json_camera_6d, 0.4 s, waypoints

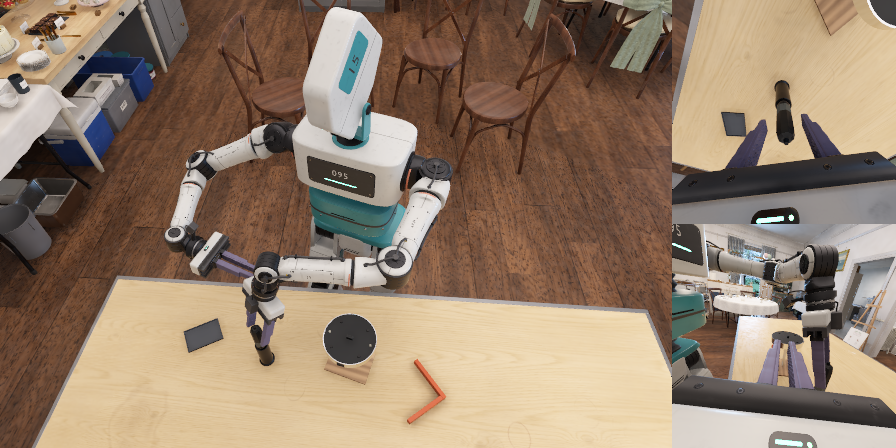R -232 139 1173, 91 37 -19, -40 71 -58, 14. L -218 300 1160, -21 76 62, 63 59 -51, 64. Base. Camera 2026, -3 -63 -77
{"right": {"position": [-0.232, 0.139, 1.173], "rotation": [0.078, -0.600, -0.796, -0.402, 0.712, -0.575], "gripper": 0.014}, "left": {"position": [-0.218, 0.300, 1.160], "rotation": [0.750, -0.280, 0.599, 0.627, 0.589, -0.509], "gripper": 0.064}, "base": [0.000, 0.000, 0.000]}

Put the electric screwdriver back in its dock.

{"right": {"position": [-0.232, 0.139, 1.173], "rotation": [0.078, -0.600, -0.796, -0.403, 0.712, -0.575], "gripper": 0.014}, "left": {"position": [-0.206, 0.256, 1.123], "rotation": [0.750, -0.283, 0.598, 0.628, 0.589, -0.509], "gripper": 0.064}, "base": [0.000, 0.000, 0.000]}
